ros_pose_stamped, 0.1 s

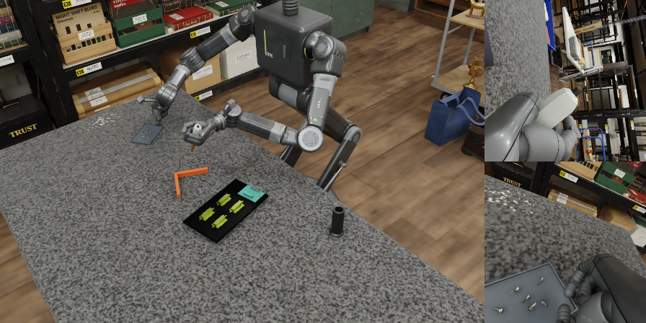R 493 -346 34, 19 -7 -98, -33 -94 0, 2, tips 17 35 106, 18 60 108, 6 44 74, -10 40 66, -21 39 60. L 596 63 256, 81 -51 31, -59 -70 40, 0, tips 35 -64 102, 20 -39 66, 5 -38 67, -9 -34 62, -23 -32 59. Base. Camera 1222 1295 1155, -46 -64 -61, -78 62 -5
right_pose: {position: {x: 0.4927, y: -0.3459, z: 0.0344}, orientation: {x: 0.981, y: -0.167, z: 0.101, w: 0.018}}
right_gripper: {position: 0.0021}
right_thumb: {thumb_x: 0.0174, thumb_y: 0.0346, thumb_z: 0.1060}
right_index: {index_x: 0.0184, index_y: 0.0597, index_z: 0.1077}
right_middle: {middle_x: 0.0061, middle_y: 0.0438, middle_z: 0.0738}
right_ring: {ring_x: -0.0100, ring_y: 0.0400, ring_z: 0.0659}
right_little: {little_x: -0.0210, little_y: 0.0387, little_z: 0.0597}
left_pose: {position: {x: 0.5962, y: 0.0634, z: 0.2558}, orientation: {x: 0.587, y: -0.037, z: 0.711, w: 0.385}}
left_gripper: {position: 0.0000}
left_thumb: {thumb_x: 0.0346, thumb_y: -0.0641, thumb_z: 0.1022}
left_index: {index_x: 0.0202, index_y: -0.0389, index_z: 0.0663}
left_middle: {middle_x: 0.0051, middle_y: -0.0378, middle_z: 0.0665}
left_ring: {ring_x: -0.0094, ring_y: -0.0339, ring_z: 0.0620}
left_little: {little_x: -0.0225, little_y: -0.0322, little_z: 0.0590}
base: {forward: 0.0000, left: 0.0000, turn_left: 0.000}

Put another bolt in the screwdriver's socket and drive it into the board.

right_pose: {position: {x: 0.4950, y: -0.3464, z: 0.0311}, orientation: {x: 0.983, y: -0.154, z: 0.100, w: 0.016}}
right_gripper: {position: 0.0022}
right_index: {index_x: 0.0184, index_y: 0.0595, index_z: 0.1076}
right_middle: {middle_x: 0.0059, middle_y: 0.0438, middle_z: 0.0737}
right_ring: {ring_x: -0.0101, ring_y: 0.0399, ring_z: 0.0659}
right_little: {little_x: -0.0208, little_y: 0.0386, little_z: 0.0597}
left_pose: {position: {x: 0.5963, y: 0.0633, z: 0.2561}, orientation: {x: 0.589, y: -0.037, z: 0.710, w: 0.385}}
left_thumb: {thumb_x: 0.0343, thumb_y: -0.0649, thumb_z: 0.1020}
left_index: {index_x: 0.0210, index_y: -0.0470, index_z: 0.0583}
left_middle: {middle_x: 0.0056, middle_y: -0.0473, middle_z: 0.0590}
left_ring: {ring_x: -0.0103, ring_y: -0.0418, ring_z: 0.0549}
left_little: {little_x: -0.0225, little_y: -0.0412, little_z: 0.0471}
base: {forward: 0.0000, left: 0.0001, turn_left: 0.000}
